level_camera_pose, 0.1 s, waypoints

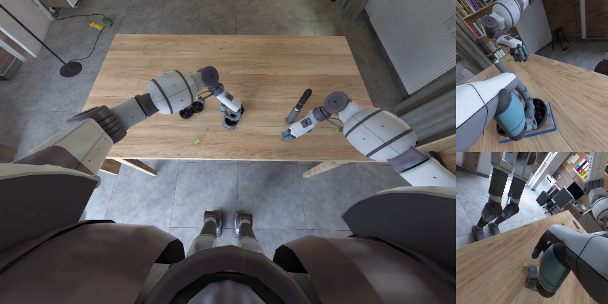R 326 715 364, -5 99 15, -92 1 -39, 7, tips 24 38 133, 26 78 135, 9 54 93. L 21 713 472, 3 99 -10, -96 5 26, 0, tips 24 -50 133, 29 -63 134, 9 -56 80. Base. Camera 1504, 0 93 36, 100 0 0
R581679341495599515408501461007t500500500i500500500m500500500 L505678368503599490404505526000t500500500i500500500m500500500 B500500500

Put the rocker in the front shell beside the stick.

R581683340490596528407501463007m500499499 Lt503487493i501511493 B501500500
